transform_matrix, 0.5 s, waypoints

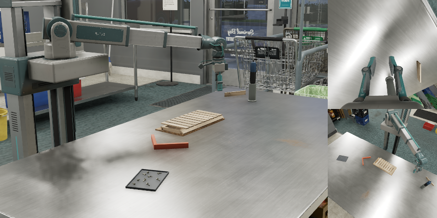R 519 648 90, 1 5 -100, -67 74 3, 34. Base. Camera 1687 -1411 578, -58 78 -25, 81 59 -1
matrix: -0.743 -0.669 0.009 0.519 -0.668 0.742 0.053 0.648 -0.043 0.033 -0.999 0.090; gripper: 0.034
base: 0.000 0.000 0.000

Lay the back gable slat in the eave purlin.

matrix: -0.509 -0.861 -0.001 0.487 -0.861 0.509 0.002 0.852 -0.002 0.002 -1.000 0.070
